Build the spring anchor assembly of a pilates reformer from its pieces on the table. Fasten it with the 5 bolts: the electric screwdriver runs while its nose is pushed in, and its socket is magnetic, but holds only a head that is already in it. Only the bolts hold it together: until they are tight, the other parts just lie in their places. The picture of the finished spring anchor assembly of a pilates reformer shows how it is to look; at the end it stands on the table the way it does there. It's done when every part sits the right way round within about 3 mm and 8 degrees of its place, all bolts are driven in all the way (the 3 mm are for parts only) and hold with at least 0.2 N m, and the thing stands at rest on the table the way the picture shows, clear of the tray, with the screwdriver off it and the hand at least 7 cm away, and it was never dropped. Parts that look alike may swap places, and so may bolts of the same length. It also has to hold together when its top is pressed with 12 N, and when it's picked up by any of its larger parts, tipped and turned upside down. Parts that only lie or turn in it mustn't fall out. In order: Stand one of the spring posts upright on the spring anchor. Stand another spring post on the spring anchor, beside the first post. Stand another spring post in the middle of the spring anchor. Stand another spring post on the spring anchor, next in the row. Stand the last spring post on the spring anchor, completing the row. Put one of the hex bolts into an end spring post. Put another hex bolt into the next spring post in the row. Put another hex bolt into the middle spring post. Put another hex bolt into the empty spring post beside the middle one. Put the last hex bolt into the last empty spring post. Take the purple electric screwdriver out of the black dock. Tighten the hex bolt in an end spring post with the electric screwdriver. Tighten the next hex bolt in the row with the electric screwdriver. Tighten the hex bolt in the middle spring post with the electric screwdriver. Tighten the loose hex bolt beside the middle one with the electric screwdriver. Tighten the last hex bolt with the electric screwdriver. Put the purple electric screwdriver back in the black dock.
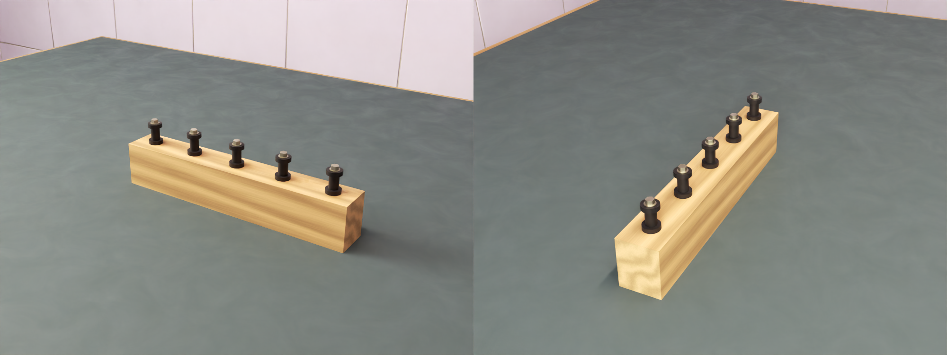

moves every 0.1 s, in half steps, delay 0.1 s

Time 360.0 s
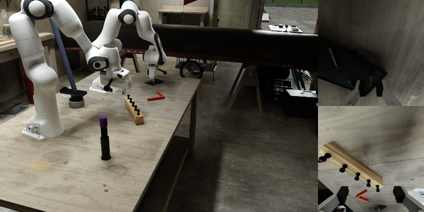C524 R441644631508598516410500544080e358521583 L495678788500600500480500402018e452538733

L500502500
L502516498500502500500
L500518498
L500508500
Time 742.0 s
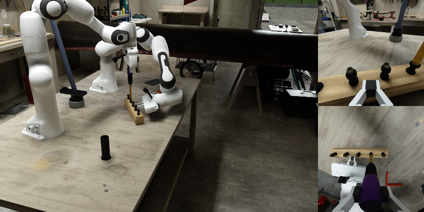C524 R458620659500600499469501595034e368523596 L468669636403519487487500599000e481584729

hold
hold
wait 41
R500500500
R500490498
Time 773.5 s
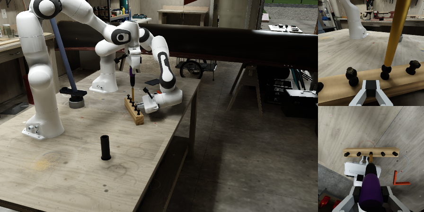C524 R463617644500600499469501595034e365522592 L468669636403519487487500599000e481584729

R500502500
hold
hold
hold
hold
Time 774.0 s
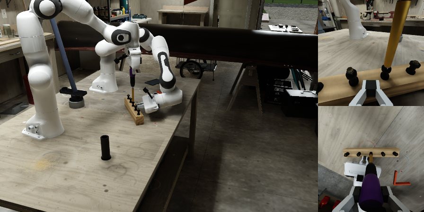C524 R463617644500600499469501595034e365522592 L468669636403519487487500599000e481584729

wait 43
R498502500
R498504500
R498506500
R500508500
R500510500
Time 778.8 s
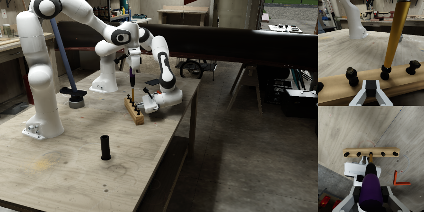C524 R463618644500600499469501595034e365522592 L468669636403519487487500599000e481584729

R500510500
R500510500
hold
hold
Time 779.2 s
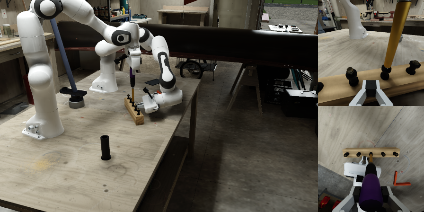C524 R463618644500600499469501595034e366522592 L468669636403519487487500599000e481584729

R500508498
hold
R500510498
hold
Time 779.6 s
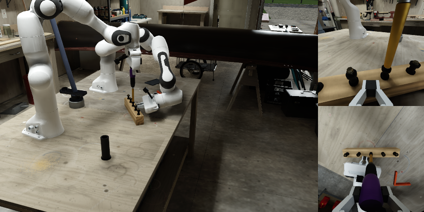C524 R463618644500600499469501595034e366522592 L468669636403519487487500599000e481584729

hold
hold
hold
R500510498
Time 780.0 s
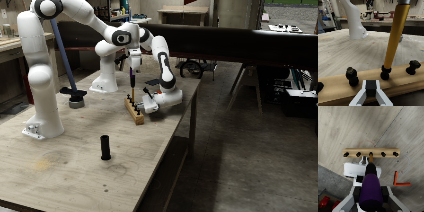C524 R463619644500600499469501595034e366522592 L468669636403519487487500599000e481584729

hold
hold
R498508500
R498510500
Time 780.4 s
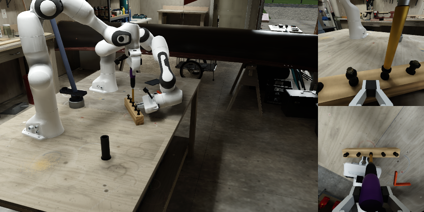C524 R463619644500600499469501595034e366522592 L468669636403519487487500599000e481584729

hold
hold
hold
R498510500
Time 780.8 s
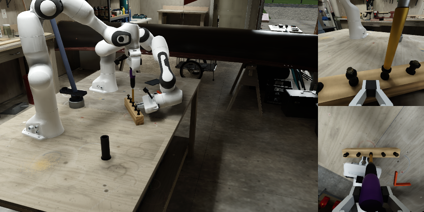C524 R463619644500600499469501595034e366522592 L468669636403519487487500599000e481584729

hold
hold
R500508500
hold
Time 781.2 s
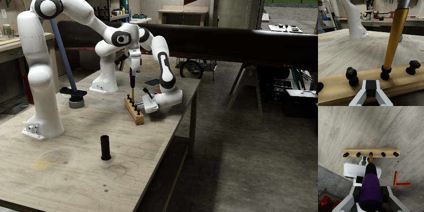C524 R463619644500600499469501595034e366522592 L468669636403519487487500599000e481584729

hold
R500508500
hold
R500508500
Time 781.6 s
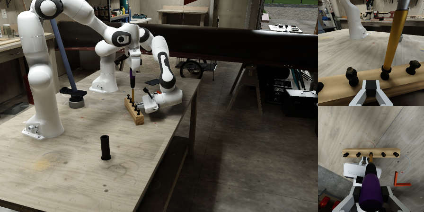C524 R463620644500600499469501595034e366522592 L468669636403519487487500599000e481584729

hold
R500510500
hold
R500508500
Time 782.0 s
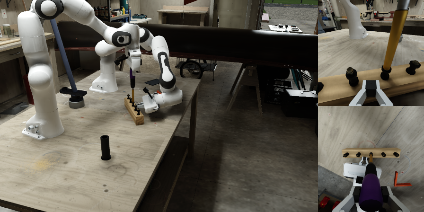C524 R463620644500600498469501595034e367522593 L468669636403519487487500599000e481584729

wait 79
R500502500
R500492500
R500482494
R503472486
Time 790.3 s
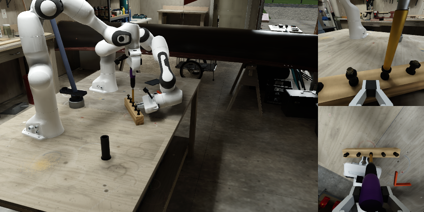C524 R463619644500600499469501595034e366522592 L468669636403519487487500599000e481584729

R510470467
R517482451
R519492445
R517498451
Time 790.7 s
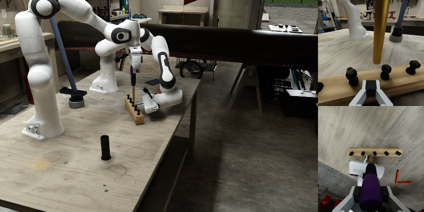C524 R465614638500600499469501595034e364522591 L468669636403519487487500599000e481584729

R512504465
R509508477
R503506490
R502502496
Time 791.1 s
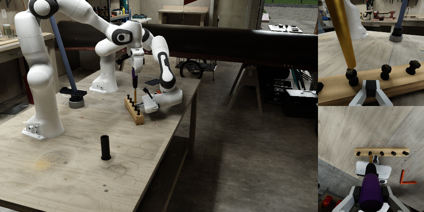C524 R468615629500600499469501595034e364522589 L468669636403519487487500599000e481584729

hold
hold
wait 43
R498502498
R498504498
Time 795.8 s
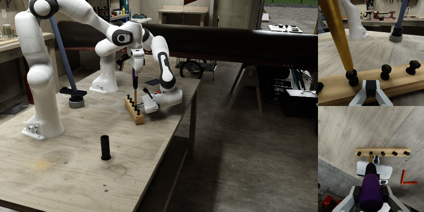C524 R468616629500600499469501595034e364522589 L468669636403519487487500599000e481584729

R500502498
R500500498
hold
hold
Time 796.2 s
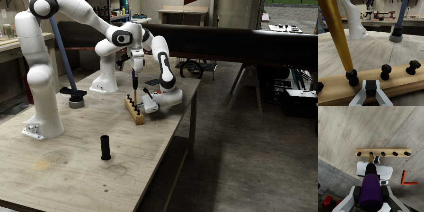C524 R468616628500600499469501595034e364522589 L468669636403519487487500599000e481584729

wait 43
R502498502
hold
R502500500
hold
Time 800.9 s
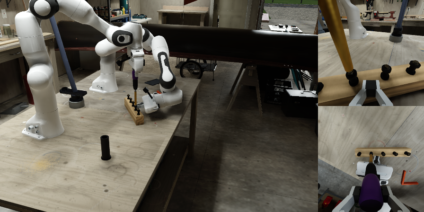C524 R468616629500600499469501595034e364522589 L468669636403519487487500599000e481584729

R500500498
R500500500
hold
R500502502
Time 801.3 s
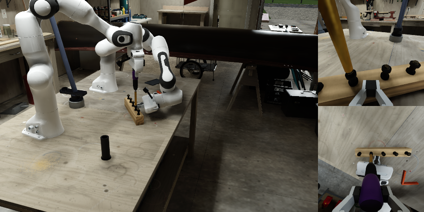C524 R468617628500600499469501595034e364522589 L468669636403519487487500599000e481584729

R498502502
R498502502
R500500502
hold
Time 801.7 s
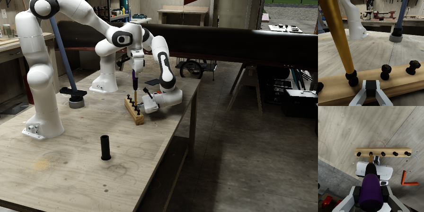C524 R468617629500600499469501595034e365522590 L468669636403519487487500599000e481584729

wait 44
R500500502
hold
R500502500
R500506500
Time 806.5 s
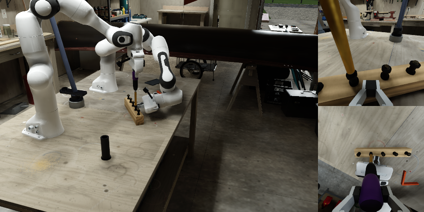C524 R468618629500600499469501595034e365522590 L468669636403519487487500599000e481584729

R500508500
R500510500
R500512500
hold
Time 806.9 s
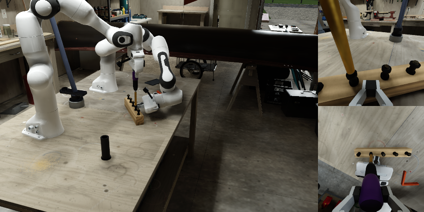C524 R468618629500600498469501595034e365522590 L468669636403519487487500599000e481584729

hold
R500510500
hold
hold
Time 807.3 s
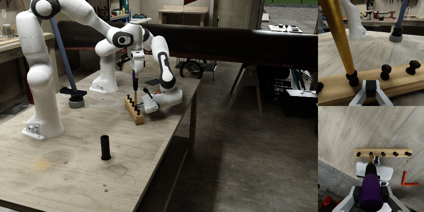C524 R468618629500600498469501595034e366522590 L468669636403519487487500599000e481584729

R498508500
hold
R500508498
hold
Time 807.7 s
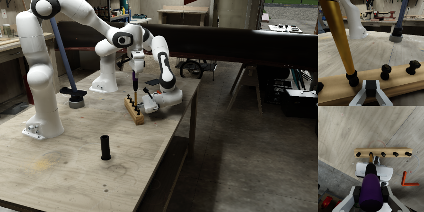C524 R468619629500600498469502595034e366522590 L468669636403519487487500599000e481584729

R500508498
hold
hold
R500508500
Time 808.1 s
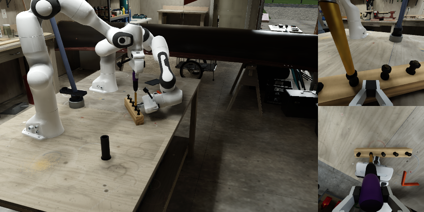C524 R468619629500600499469501595034e366522590 L468669636403519487487500599000e481584729

R500510500
hold
hold
hold
